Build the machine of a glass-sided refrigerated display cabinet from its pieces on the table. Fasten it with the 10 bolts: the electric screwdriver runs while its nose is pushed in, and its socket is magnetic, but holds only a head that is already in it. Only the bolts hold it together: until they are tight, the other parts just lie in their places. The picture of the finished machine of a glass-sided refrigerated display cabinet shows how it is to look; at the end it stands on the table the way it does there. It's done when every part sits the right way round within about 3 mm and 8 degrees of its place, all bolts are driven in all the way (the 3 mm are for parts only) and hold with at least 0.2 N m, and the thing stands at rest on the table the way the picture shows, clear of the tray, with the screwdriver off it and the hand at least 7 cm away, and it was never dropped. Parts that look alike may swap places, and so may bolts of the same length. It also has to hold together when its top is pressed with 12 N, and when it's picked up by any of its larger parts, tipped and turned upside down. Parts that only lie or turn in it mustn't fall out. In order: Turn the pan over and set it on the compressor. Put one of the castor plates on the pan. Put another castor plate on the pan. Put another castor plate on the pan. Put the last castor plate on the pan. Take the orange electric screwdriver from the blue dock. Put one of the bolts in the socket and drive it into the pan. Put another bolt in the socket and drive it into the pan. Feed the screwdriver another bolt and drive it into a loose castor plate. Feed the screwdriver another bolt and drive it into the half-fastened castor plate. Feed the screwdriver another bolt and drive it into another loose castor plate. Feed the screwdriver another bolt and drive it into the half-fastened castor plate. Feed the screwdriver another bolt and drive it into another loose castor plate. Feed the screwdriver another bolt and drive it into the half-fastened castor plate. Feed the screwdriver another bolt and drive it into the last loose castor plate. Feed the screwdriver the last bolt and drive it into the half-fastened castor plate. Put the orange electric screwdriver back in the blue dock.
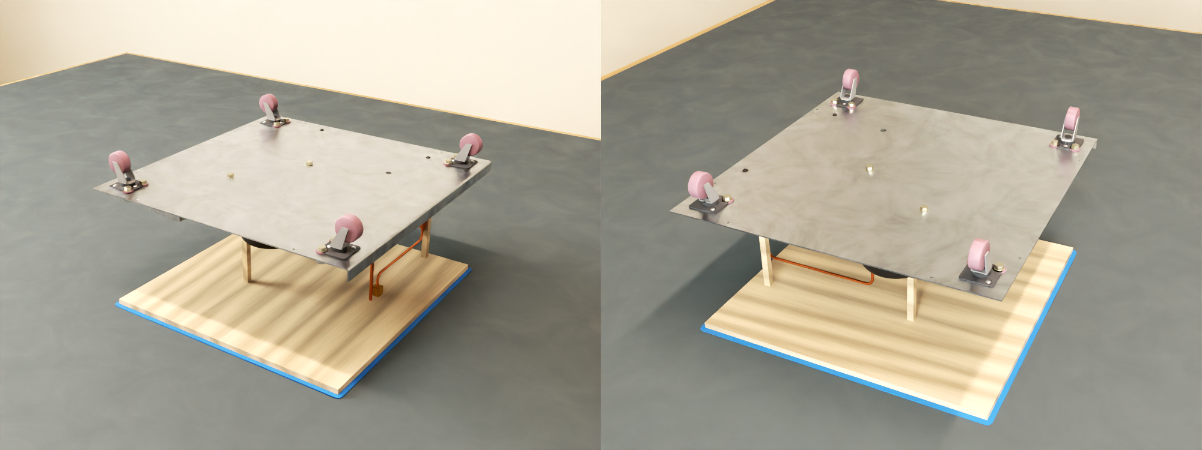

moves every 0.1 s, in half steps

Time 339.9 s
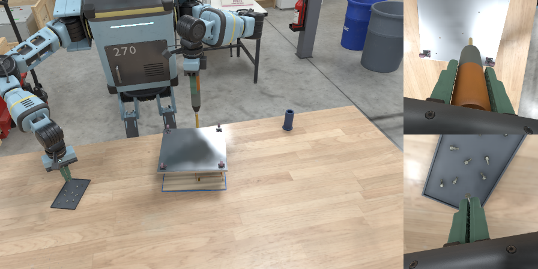C538 R362721465500600500414500448002e314629513 L488642491500600500510500599035e541606544

hold
R500500500
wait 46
R509494503499494496500 L492498499498500502500
R519488507501486492500 L479498497499500504500e495496497
R538474512503470483500 L459498497498500511500
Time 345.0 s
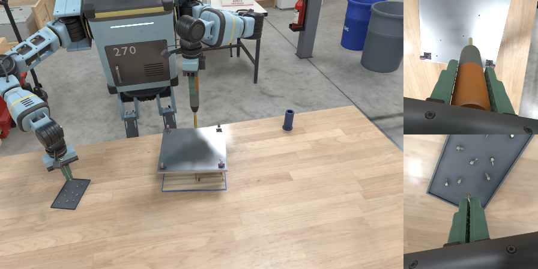C538 R363720465502600500416502446002e314628513 L487642491499600499510501599035e541606544

R560460516504454473500 L438498492495500517500
R579448523500442462500 L417500490494500523500
R592438529496432454500 L405498488492500526500
R596434529492430451500 L399498489492500528500
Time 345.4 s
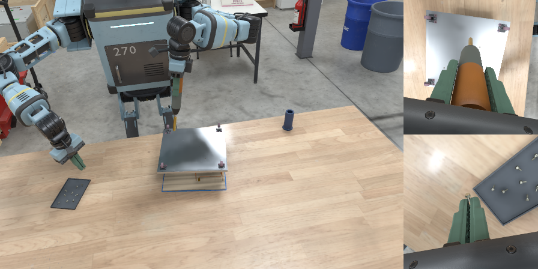C538 R377711469523597505444518419002e311627514 L472643489485599496510506599035e536608540

R598436526487430449500 L399496491492500528500
R598436526481434448500e504512499 L401496490492500528500e472516478
R594436527475438447500 L403496488490500528500
R579440525476448453500 L409500491492500526500
